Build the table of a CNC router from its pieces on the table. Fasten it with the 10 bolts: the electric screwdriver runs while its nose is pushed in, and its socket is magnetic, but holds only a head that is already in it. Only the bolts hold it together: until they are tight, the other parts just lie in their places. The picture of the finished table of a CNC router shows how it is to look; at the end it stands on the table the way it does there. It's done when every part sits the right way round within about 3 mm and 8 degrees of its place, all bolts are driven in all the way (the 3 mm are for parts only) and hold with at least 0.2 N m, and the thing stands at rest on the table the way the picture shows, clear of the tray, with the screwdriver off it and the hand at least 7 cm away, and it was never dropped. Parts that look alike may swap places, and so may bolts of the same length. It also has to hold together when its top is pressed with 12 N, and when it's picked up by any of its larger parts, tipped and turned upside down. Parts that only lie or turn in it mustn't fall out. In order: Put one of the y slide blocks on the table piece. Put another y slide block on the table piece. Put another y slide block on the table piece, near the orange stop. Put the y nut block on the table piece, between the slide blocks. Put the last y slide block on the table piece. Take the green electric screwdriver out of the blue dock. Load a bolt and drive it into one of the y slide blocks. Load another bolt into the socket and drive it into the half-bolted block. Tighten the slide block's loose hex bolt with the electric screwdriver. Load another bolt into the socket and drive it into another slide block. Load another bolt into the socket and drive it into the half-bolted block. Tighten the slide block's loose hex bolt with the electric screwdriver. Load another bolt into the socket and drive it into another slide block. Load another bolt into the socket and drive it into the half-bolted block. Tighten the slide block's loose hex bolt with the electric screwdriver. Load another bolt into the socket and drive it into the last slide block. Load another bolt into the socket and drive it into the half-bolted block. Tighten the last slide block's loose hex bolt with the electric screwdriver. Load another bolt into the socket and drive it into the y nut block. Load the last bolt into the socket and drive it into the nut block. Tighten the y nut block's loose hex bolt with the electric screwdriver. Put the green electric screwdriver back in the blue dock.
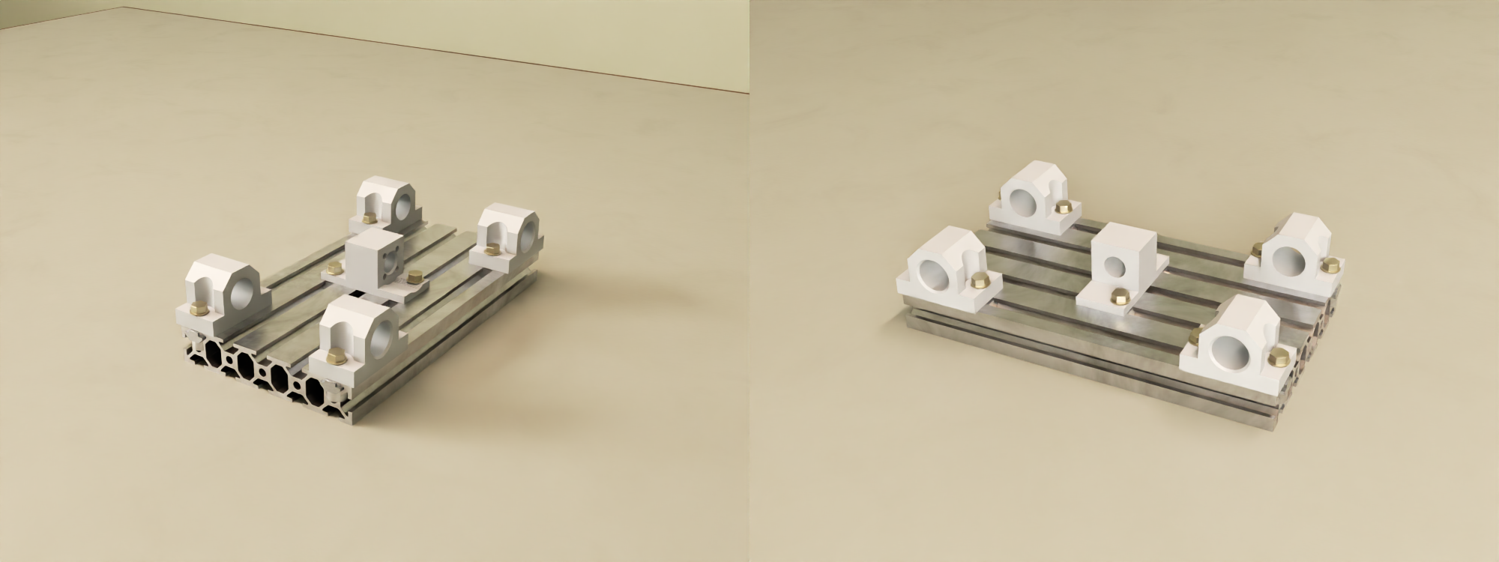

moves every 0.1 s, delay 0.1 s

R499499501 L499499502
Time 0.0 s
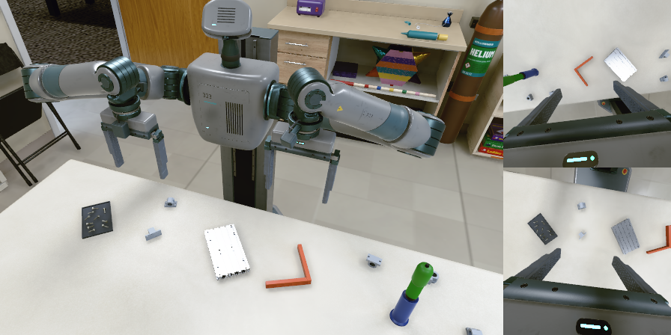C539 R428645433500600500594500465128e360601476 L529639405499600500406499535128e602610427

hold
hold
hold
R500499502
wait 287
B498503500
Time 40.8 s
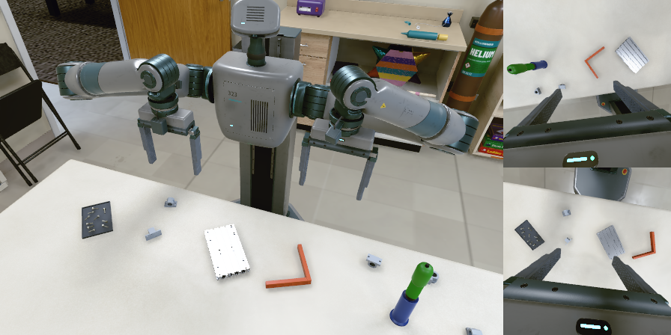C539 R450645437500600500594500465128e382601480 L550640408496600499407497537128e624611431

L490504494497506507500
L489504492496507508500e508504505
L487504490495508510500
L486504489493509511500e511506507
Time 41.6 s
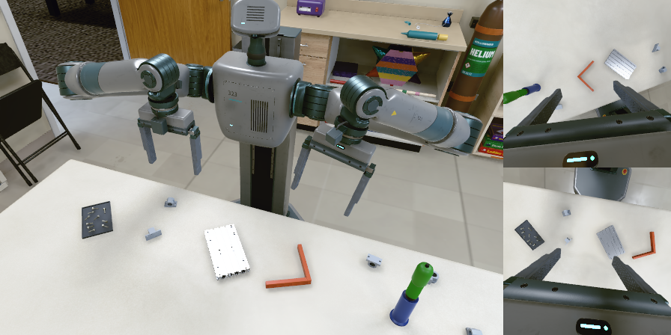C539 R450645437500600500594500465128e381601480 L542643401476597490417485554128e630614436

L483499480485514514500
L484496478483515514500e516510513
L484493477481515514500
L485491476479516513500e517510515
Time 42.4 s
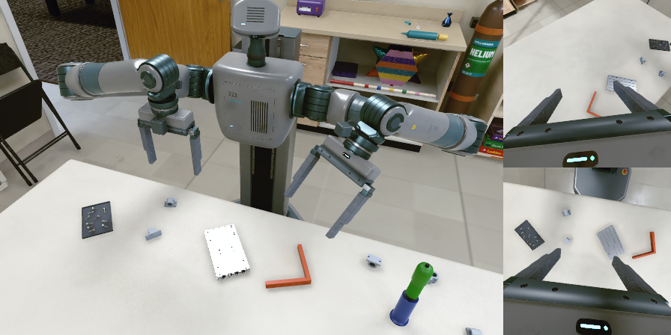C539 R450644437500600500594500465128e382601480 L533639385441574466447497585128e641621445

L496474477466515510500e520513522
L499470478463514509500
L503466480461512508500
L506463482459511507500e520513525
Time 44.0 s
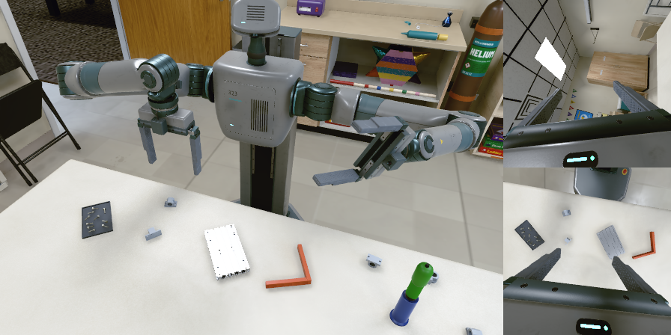C539 R450645437500600500594500465128e381601480 L539589385416467457465594495128e658632468

L480501553474516492500
L479512555475517489500
L480523556477518487500
L481534555478519484500
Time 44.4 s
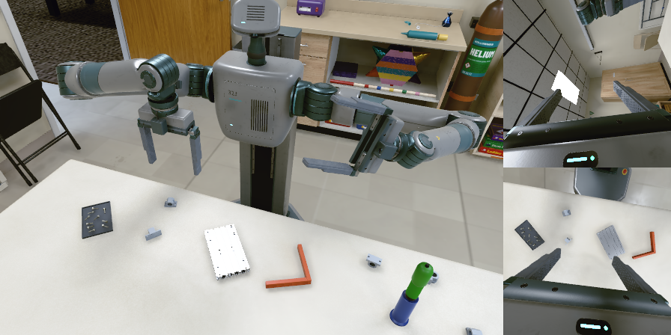C539 R450645437500600500594500465128e381601480 L534590399408466479471593477128e658633469

L484543553480519481500
L488552549482518478500
L492560545484517476500
L497566539485516474500
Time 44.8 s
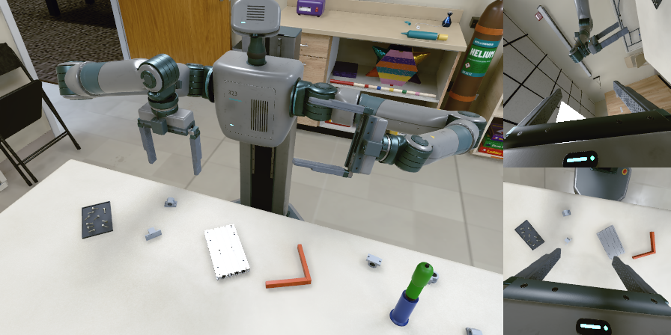C539 R450645437500600500594500465128e381601480 L529604415401483504483591461128e658633469

L503571534486515473500
L509574528488514471500
L515576522489512470500
L521576515490510469500
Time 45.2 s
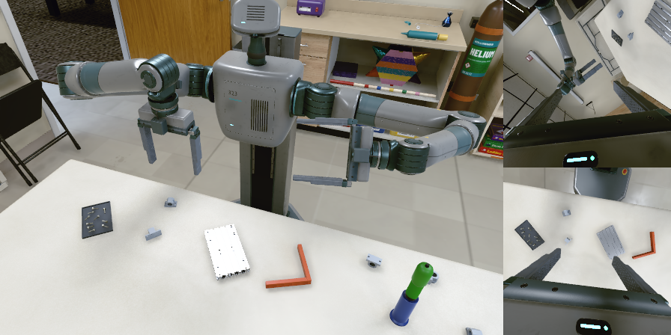C539 R450645437500600500594500465128e381601480 L530630427404518521504585448128e658633469

L526575510491509468500
L531572504492507468500
L536569500492505468500
L540564495493503469500
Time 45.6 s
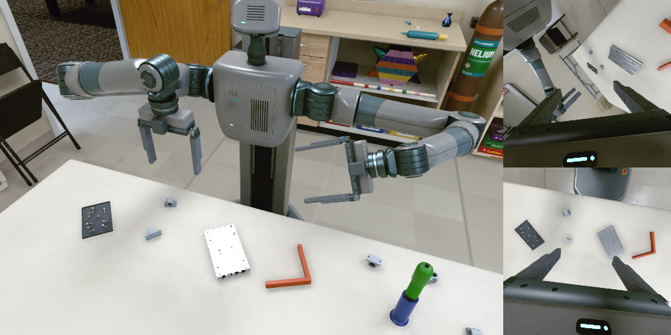C539 R450645437500600500594500465128e381601480 L538651429415547525524576440128e658633468

L543559492493501469500
L546554489494499470500
L547548487494498470500
L548542486494497472500
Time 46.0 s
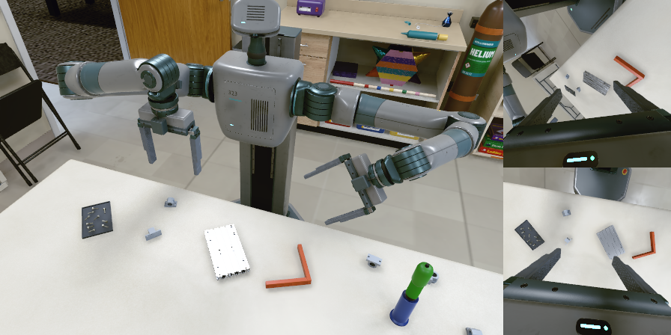C539 R450645437500600500594500465128e381601480 L552670426436573522546560435128e658634469

L548536485494497473500
L548531485494496475500
L547526485494495476500
L544522485495495477500
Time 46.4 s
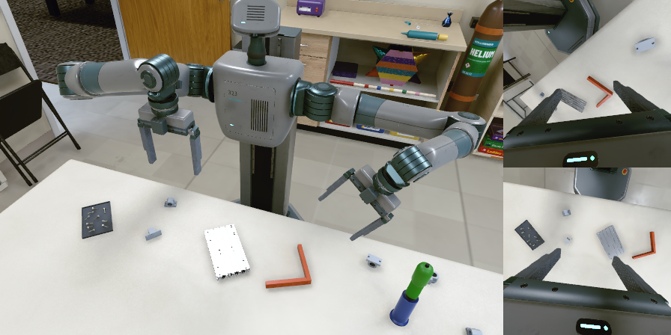C539 R450645437500600500594500465128e381601480 L567682421458590515563540434128e658634469

L542517486495494479500
L539513487495494481500
L536510488495494483500
L533508489495495485500
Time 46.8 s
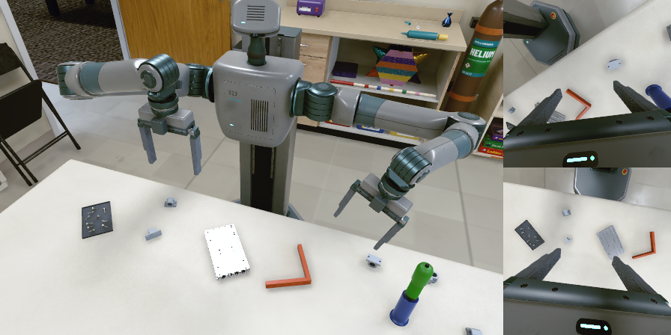C539 R450645437500600500594500465128e381601480 L582689415481598507575519437128e658634468

L529505491496496486500
L525504492497496488500
L521502493497496490500
L518501495497497492500
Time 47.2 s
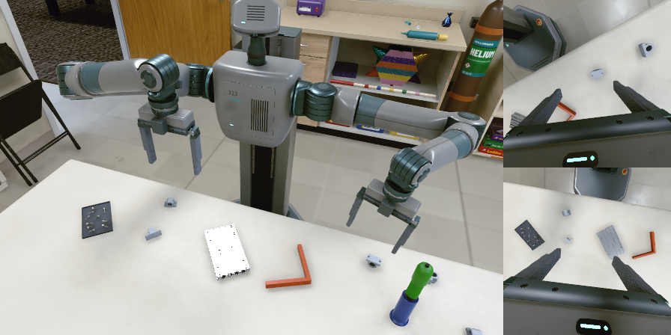C539 R450645437500600500594500465128e381601480 L591690412494600503580506440128e658634468

L514500497498497493500
L510500498
L505499499499499497500
hold
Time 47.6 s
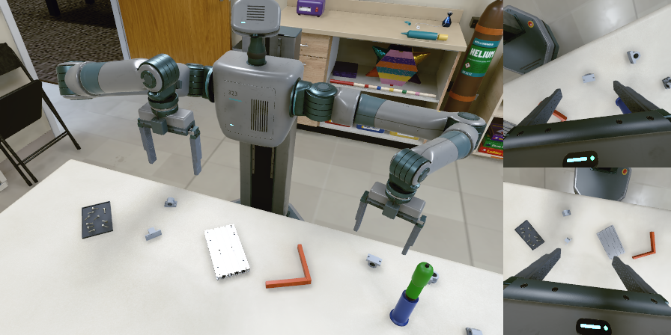C539 R450645437500600500594500465128e381601480 L595691411500600501582501442128e658634468

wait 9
L500499501
hold
hold
hold
hold
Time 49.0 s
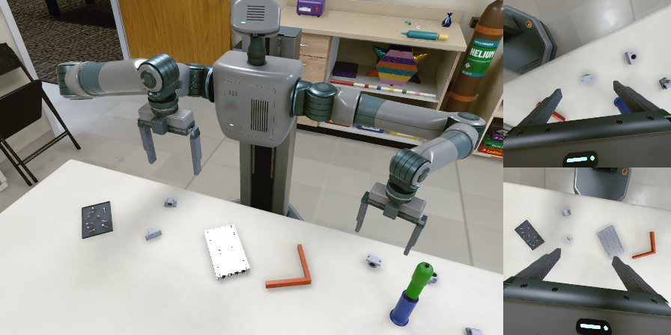C539 R450645437500600500594500465128e381601480 L595691411501600501582500442128e658634468

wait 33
L499499502500500500460
L500500504502499499460
L500501508504499498460
L501504515509497496470
L501508523514496493500
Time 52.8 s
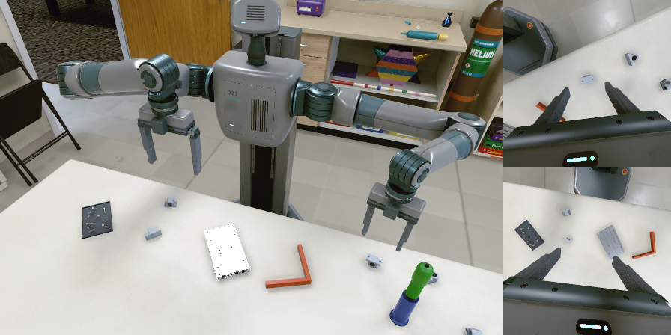C539 R450645437500600500594500465128e381601480 L596691413502600505582501443062e657634467

L502512534520494490500
L503515542525493487500
L505516548529492484500
L506516550531491483500
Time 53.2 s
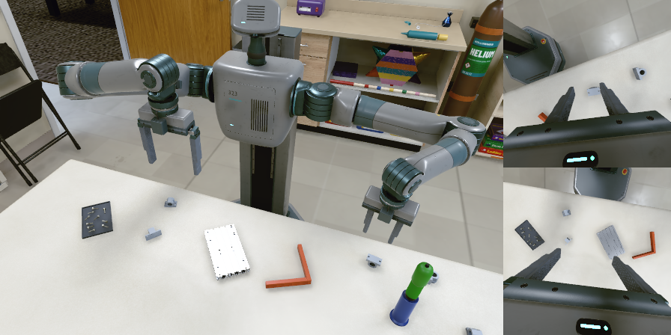C539 R450645437500600500594500465128e381601480 L597696424513595529587504450062e653636460

L506516549530492482500
L505515545528493483500e482505474
Re501501499 L503520536522495486500
L502528525516496490500e485504480
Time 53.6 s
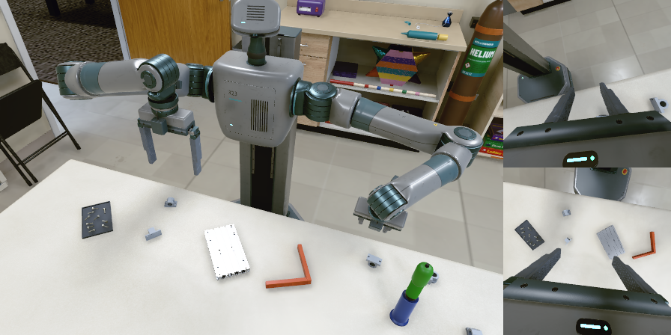C539 R450644437500600500594500465128e381600480 L598702439525577558591502458062e648639452

L501532515510498493500
L500528508
L499520504
hold
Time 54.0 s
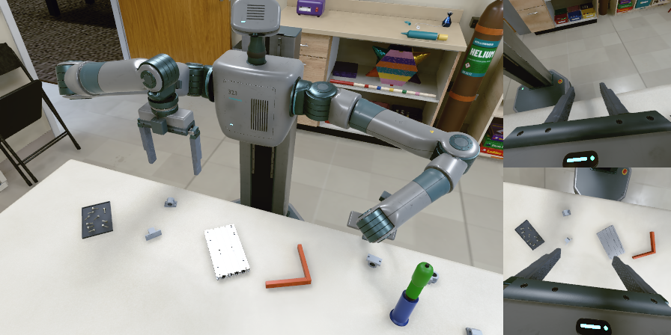C539 R450645437500600500594500465128e381601480 L599712442529570565592500460062e645641448

L499504501
hold
hold
hold
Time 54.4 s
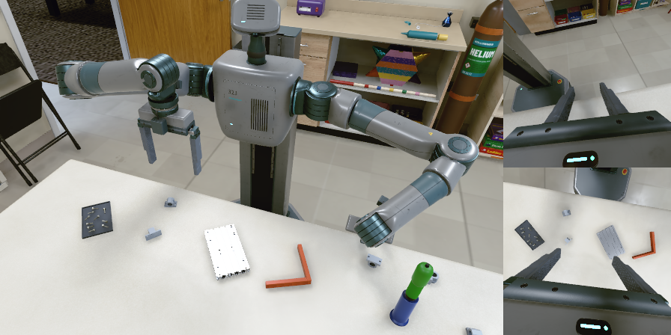C539 R450645437500600500594500465128e381601480 L599713442529570565592500460062e645641448

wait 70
L499498499498500501500
L499497496496500502500
L499495489492501505500
L498494481487501507500
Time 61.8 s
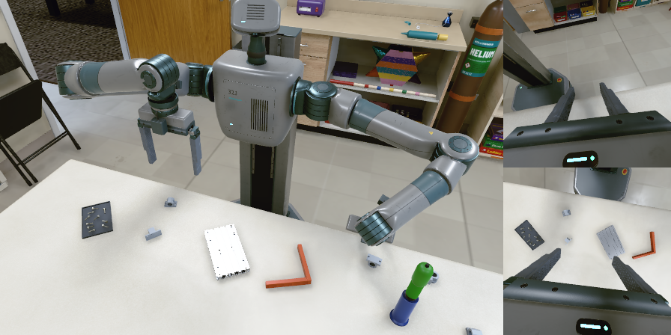C539 R450645437500600500594500465128e381601480 L598712440527574561591500460062e645640449

L497493472481502511500
L496491465476503513500
L495489459472504514500
L495487457470505515500
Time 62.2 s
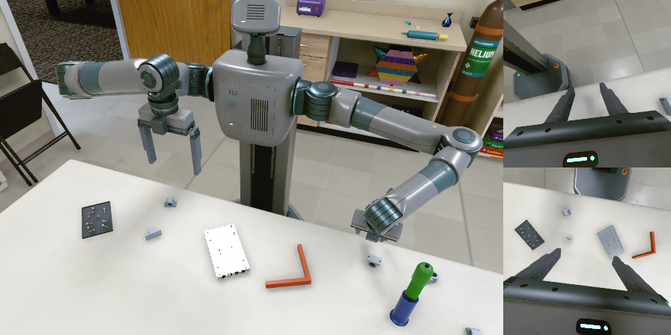C539 R450645437500600500594500465128e381601480 L597710429517590539590502456062e650637455

L496486457470505514500
L497485459471505513500
L498488465475504511500
L498492472480503509500
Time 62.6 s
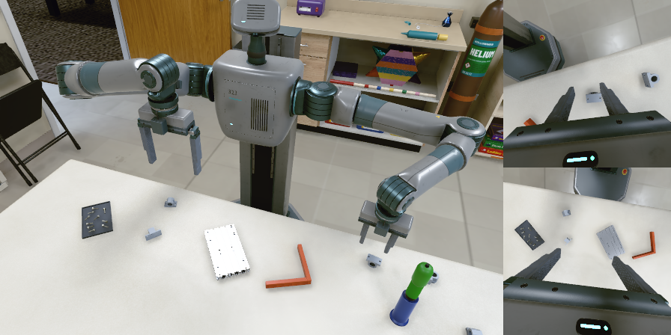C539 R450645437500600500594500465128e381601480 L597706417506599513588501452062e656635466

L498500481487502506500
L498507489492501503500
L499508496
hold
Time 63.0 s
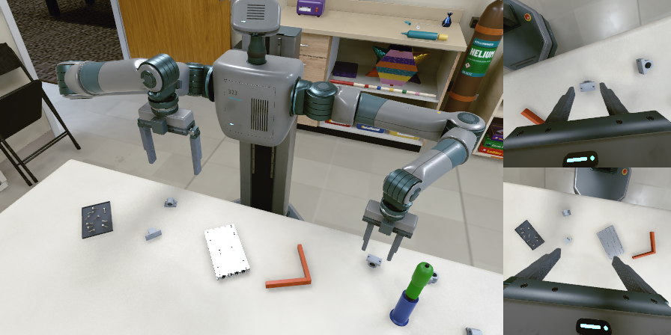C539 R450645437500600500594500465128e381601480 L596707412501600501587500450062e658635469

hold
hold
L499499501
hold
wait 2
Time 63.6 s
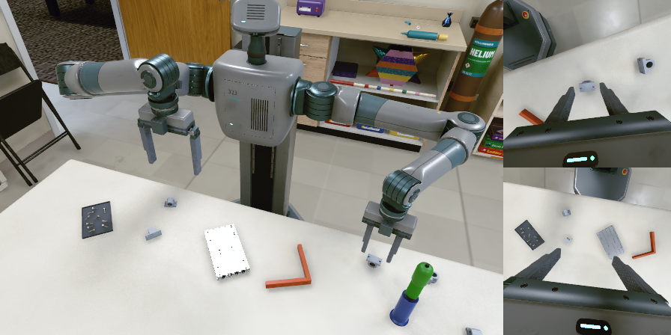C539 R450645437500600500594500465128e381601480 L596708412501600501587499450062e658635469

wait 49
L500500501
L500503501
L499507500
L499512500
L499515501
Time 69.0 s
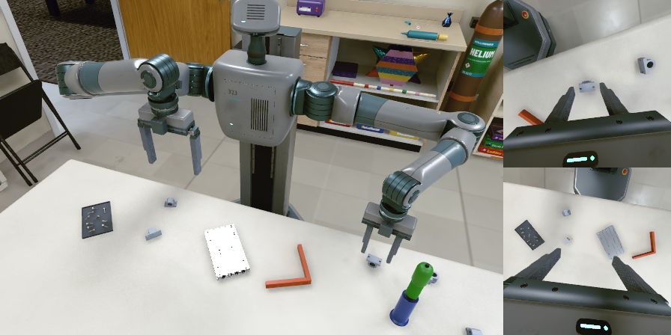C539 R450645437500600500594500465128e381601480 L596710412501600501587499450062e658635469

L499515501
L499512502
hold
hold
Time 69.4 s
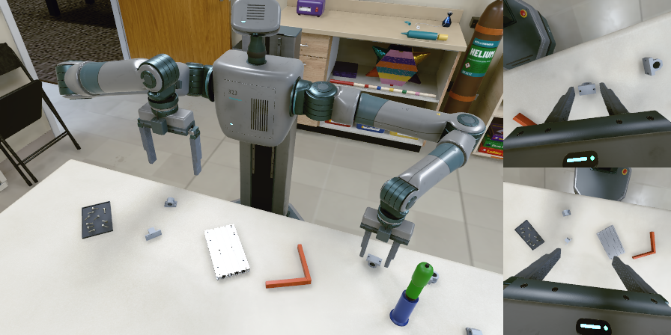C539 R450645437500600500594500465128e381601480 L596715412501600501587499450062e658636469

hold
hold
L500499501500500500460
L500499501500500500460
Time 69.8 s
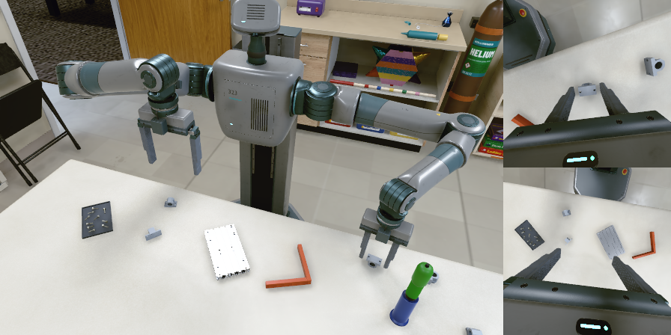C539 R450645437500600500594500465128e381601480 L596715412501600501587499450043e658636469

L500499501500500500460
L499499501500500501490
L499499501500500501490
L499499501500500500490
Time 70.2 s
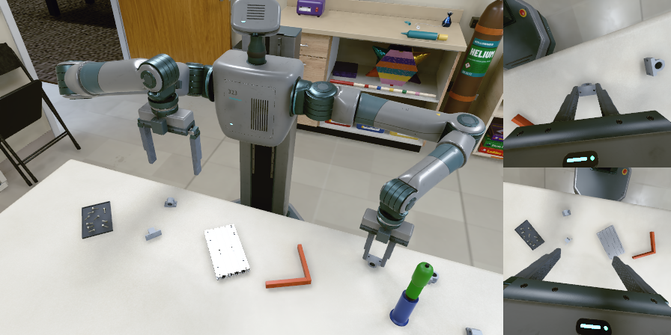C539 R450645437500600500594500465128e381601480 L596715412500600501587500450042e658636469

hold
hold
hold
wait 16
L500493501
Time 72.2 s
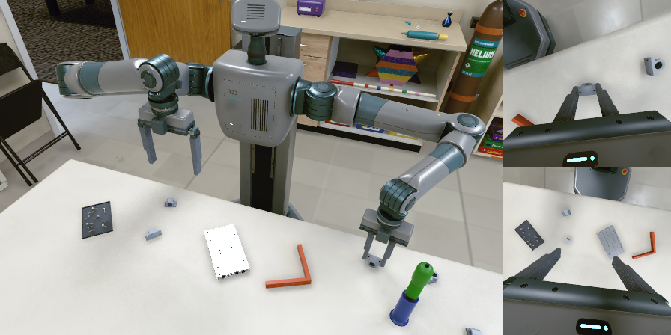C539 R450645437500600500594500465128e381601480 L596715412501600501587500450042e658636469

L500486501
L496474501500500502500
L489465501501501504500
L474464501503502508500
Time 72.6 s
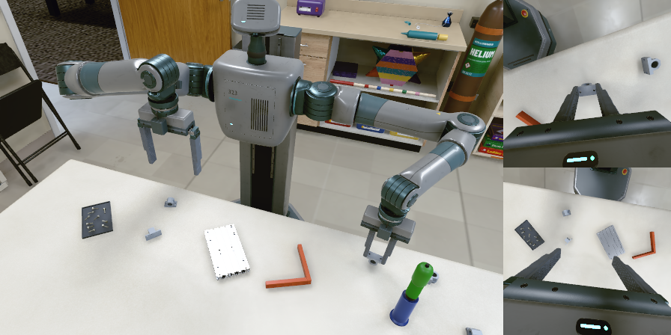C539 R450645437500600500594500465128e381601480 L595709412499600501586501450042e658635469

L457471502505503513500
L442479504506504518500
L431484505507505522500
L426487506507505524500
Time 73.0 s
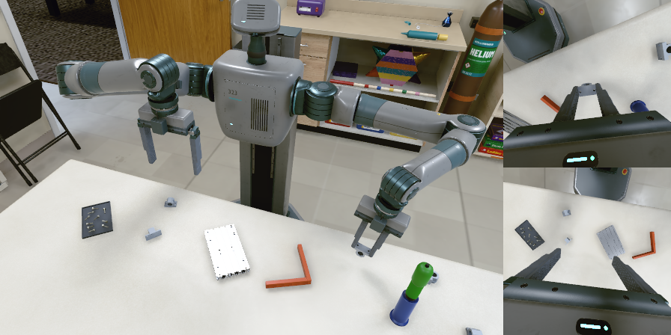C539 R450645437500600500594500465128e381601480 L576701412480598508582522447042e655635464

R500499502500500500460 L423487506507505525500e484501474
R500501501499501498460 L421487505507505525500
R500504500498503496460e494502506 L420488504507505526500
R500510498497506491460e485506514 L419489504506505526500e480506470
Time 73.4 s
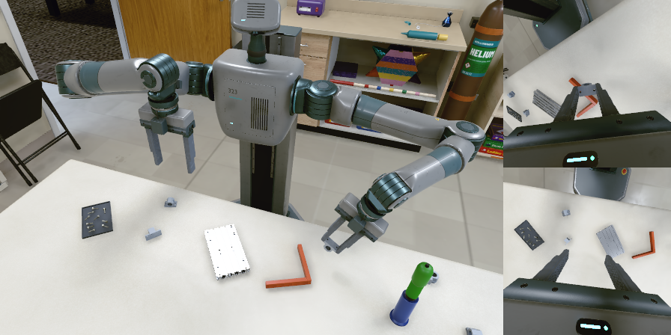C539 R450645436501600500593499464080e380600480 L555698414458589517571543445042e650636455

R500514496496510486466 L419488504506505527500
R501519494495514479500 L420486504505504527500
R501524493494517474500 L421487504505504526500
R501526491494519470500 L423487504505503526500
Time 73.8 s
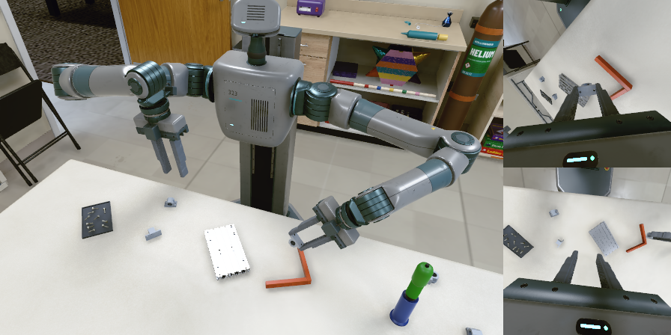C539 R451652434524597492584476451046e371608487 L526694415434570526550567445042e643639446

R501526491495520468500 L424486503504503527500
R501526491497519467500 L425486504504502527500e469525472
R501526491499518466500 L425486504504502527500
R500526491500517465500 L425486503504502527500
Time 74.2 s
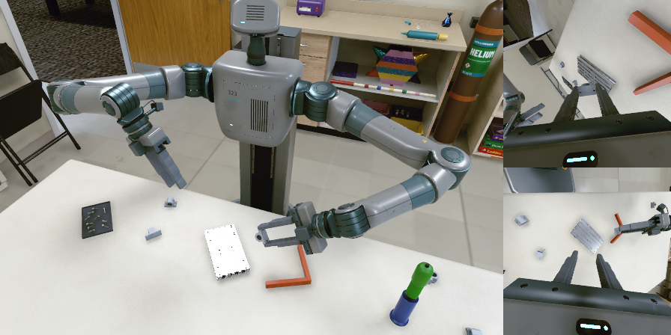C539 R452661431553582481558448437046e358626499 L502689416418547532526581447042e633646437

R499526491502517465500 L425485503504501527500
R498525491503516464500 L425485503504501527500
R498525491504514464500 L426484504503500527500
R497524490505513464500 L431486503503500525500
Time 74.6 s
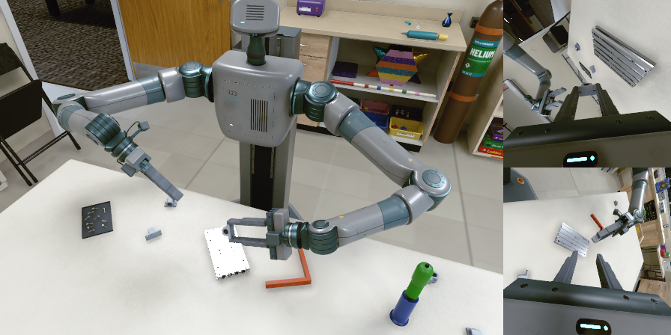C539 R451669428577557473523435427046e351646512 L478685417409521535501587451042e619661429

R496523490506511464500 L440488503503499522500
R495523490507510463500 L454491501503499518500
R495522491507508463500 L468493501502499513500
R497521492507506465500 L482496501
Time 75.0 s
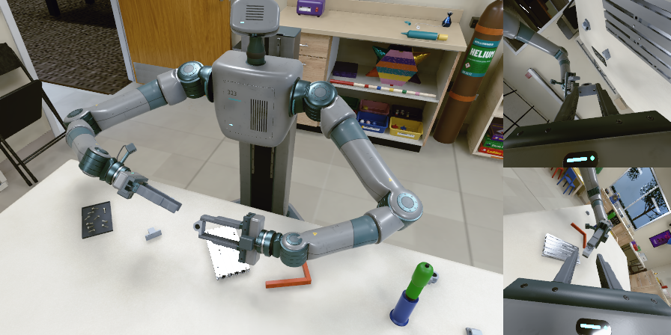C539 R450676425590530468493438422046e352667522 L464682417407504535486587453042e606676427

R501519492507504468500
R511515490506503475500 L497499501
R520510488504502482500
R527505488
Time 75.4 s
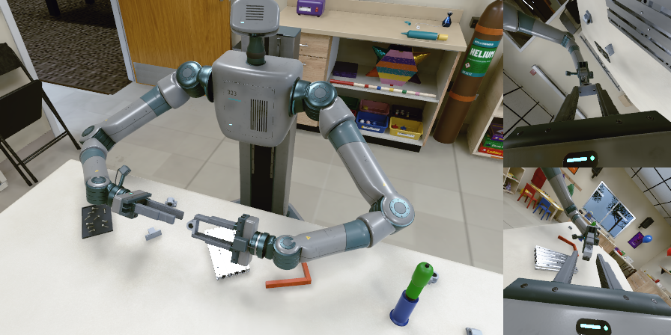C539 R452681422594504466473448419046e359685524 L462682417406501535483587453042e604679427

R528502489501500495500
R526501491
R522500493
R515499495
